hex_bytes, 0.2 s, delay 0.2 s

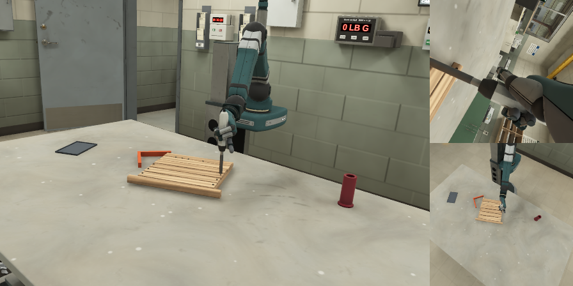R 0 341 1149, -76 35 -55, 55 -10 -83, 0, tips 65 96 79, 21 32 68, 4 34 59. Base. Camera 501, 2 29 96, 100 -6 0

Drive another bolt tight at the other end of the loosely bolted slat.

800800800800800800FFF800800800800800800800800800800800800
